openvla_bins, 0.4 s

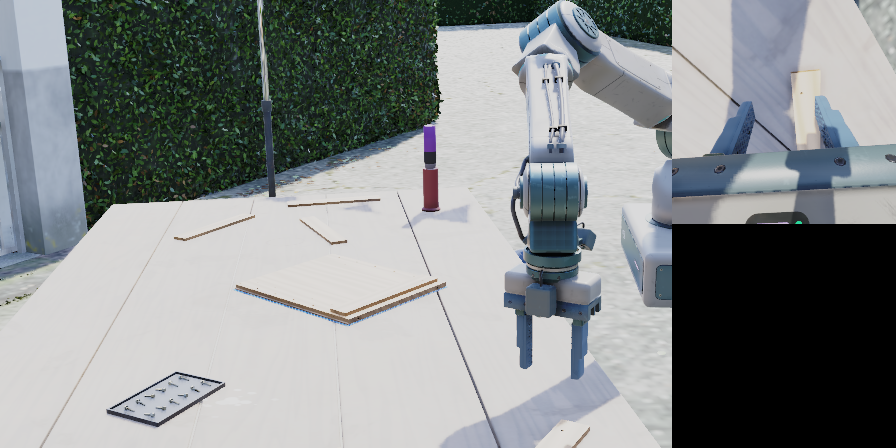R 274 177 1208, 5 97 25, 82 11 -56, 58. Base. Camera 574, -4 -97 -25

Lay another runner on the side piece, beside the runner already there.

135 133 99 127 125 127 134 128 128 128
